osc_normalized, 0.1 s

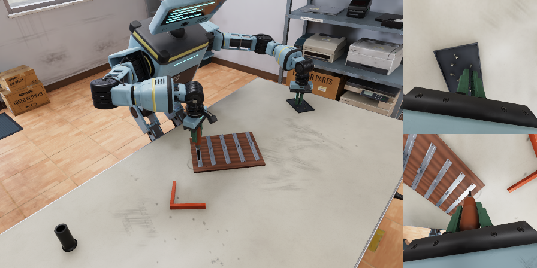R 491 -276 166, -10 9 -99, 25 -96 -11, 31. L 585 431 29, 0 0 -100, -85 -53 0, 8. Base. Camera 1162 -928 851, -57 58 -59, 74 67 -5

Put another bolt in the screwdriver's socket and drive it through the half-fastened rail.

[0.001, -0.001, -0.014, 0.000, 0.000, 0.000, 1.00, 0.000, 0.000, 0.000, 0.000, 0.000, 0.000, 0.84, 0.000, 0.000, 0.000]
